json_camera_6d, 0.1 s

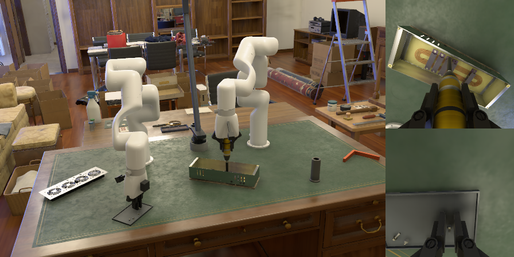R -230 307 1543, -4 91 41, 54 -32 78, 11. L 151 76 1661, 4 94 35, -99 8 -10, 32. Camera 856, -5 -93 -36
{"right": {"position": [-0.230, 0.307, 1.543], "rotation": [-0.842, -0.247, 0.480, 0.538, -0.324, 0.778], "gripper": 0.011}, "left": {"position": [0.151, 0.076, 1.661], "rotation": [0.120, 0.344, -0.931, -0.992, 0.082, -0.097], "gripper": 0.032}}

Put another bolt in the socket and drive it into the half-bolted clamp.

{"right": {"position": [-0.230, 0.307, 1.543], "rotation": [-0.840, -0.250, 0.481, 0.541, -0.324, 0.777], "gripper": 0.011}, "left": {"position": [0.151, 0.076, 1.662], "rotation": [0.120, 0.345, -0.931, -0.992, 0.082, -0.098], "gripper": 0.000}}
